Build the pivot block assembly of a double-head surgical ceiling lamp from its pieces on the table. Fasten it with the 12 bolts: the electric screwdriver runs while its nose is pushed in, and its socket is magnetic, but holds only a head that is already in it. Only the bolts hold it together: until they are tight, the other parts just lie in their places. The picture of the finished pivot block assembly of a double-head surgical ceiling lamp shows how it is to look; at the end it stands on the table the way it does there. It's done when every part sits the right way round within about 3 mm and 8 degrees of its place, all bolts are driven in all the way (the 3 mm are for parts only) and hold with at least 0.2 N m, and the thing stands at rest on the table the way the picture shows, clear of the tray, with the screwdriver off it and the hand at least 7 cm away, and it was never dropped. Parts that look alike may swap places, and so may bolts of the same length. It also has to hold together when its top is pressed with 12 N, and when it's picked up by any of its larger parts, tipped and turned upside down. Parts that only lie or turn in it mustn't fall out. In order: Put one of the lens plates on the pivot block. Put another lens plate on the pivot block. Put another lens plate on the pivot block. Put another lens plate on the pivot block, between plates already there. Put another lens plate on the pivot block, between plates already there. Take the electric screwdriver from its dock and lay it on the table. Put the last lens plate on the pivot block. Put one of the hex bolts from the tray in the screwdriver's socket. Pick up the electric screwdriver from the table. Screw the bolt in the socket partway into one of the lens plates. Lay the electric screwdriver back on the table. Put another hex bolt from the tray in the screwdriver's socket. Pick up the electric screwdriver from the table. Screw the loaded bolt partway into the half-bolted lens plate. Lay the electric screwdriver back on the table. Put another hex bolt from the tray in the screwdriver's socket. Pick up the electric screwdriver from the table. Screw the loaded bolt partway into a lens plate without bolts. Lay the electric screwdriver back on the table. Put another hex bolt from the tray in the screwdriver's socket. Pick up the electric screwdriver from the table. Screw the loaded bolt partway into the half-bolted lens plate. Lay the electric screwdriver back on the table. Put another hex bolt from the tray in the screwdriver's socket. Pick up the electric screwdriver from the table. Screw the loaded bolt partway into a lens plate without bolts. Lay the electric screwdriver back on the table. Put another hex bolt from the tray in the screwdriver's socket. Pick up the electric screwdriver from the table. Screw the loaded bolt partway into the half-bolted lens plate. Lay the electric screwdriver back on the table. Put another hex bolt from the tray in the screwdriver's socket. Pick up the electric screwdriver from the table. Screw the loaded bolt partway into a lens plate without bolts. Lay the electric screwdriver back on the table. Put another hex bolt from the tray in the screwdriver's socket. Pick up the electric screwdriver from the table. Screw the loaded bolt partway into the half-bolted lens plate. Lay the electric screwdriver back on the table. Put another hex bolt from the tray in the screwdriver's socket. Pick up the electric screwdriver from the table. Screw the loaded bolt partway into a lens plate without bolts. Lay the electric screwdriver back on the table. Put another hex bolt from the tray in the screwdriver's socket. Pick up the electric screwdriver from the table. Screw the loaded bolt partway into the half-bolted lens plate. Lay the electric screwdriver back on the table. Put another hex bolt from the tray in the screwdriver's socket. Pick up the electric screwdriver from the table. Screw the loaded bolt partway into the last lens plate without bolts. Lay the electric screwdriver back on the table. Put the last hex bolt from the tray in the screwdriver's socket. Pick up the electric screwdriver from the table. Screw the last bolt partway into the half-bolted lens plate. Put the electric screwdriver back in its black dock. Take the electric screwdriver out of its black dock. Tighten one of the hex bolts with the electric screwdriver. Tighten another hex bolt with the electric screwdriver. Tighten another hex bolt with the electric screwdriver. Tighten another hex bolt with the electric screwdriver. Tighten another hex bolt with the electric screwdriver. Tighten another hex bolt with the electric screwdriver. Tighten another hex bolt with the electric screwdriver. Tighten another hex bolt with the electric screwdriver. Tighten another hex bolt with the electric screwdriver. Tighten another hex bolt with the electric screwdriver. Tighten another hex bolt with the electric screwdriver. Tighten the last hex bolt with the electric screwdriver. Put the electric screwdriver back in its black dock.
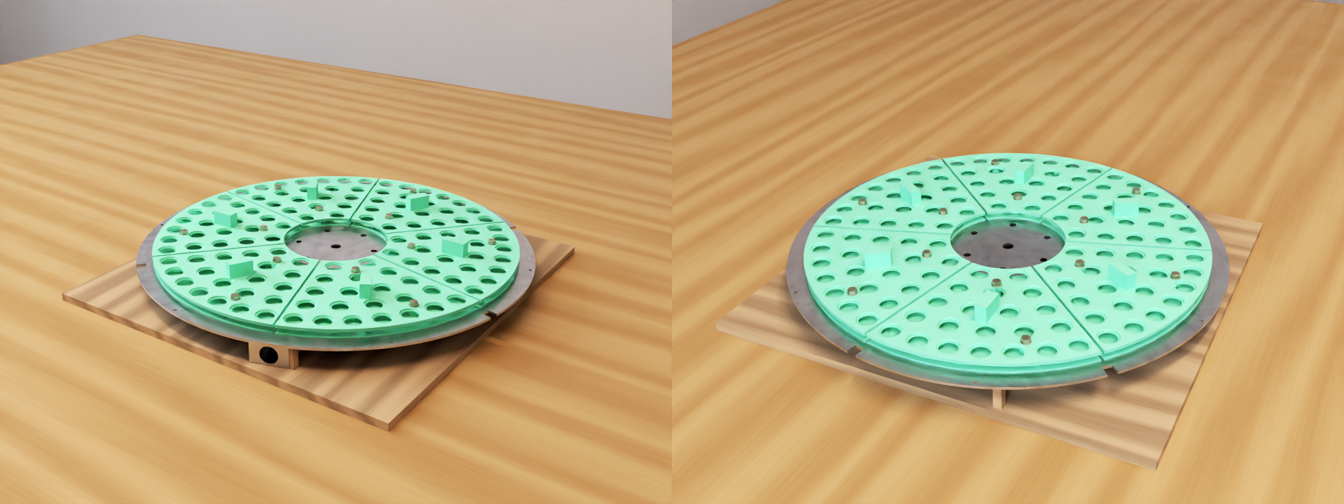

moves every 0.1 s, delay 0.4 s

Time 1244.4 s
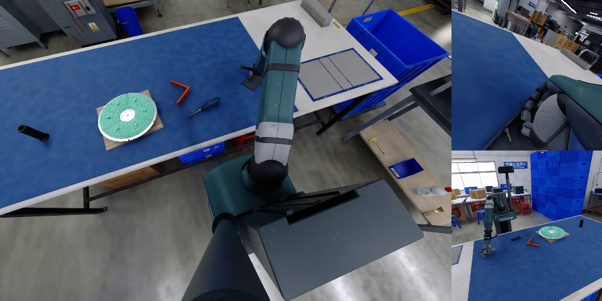C569 R540678446478596519541491591000t518539605i519556606m506544566e537565351

hold
Rt500502500
Rt500502499
Ri500498500
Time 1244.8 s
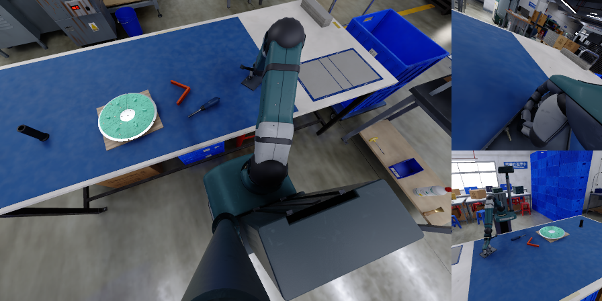C569 R540678446478596519541492591000t518540605i519554605m506545563e537565351

hold
hold
hold
hold
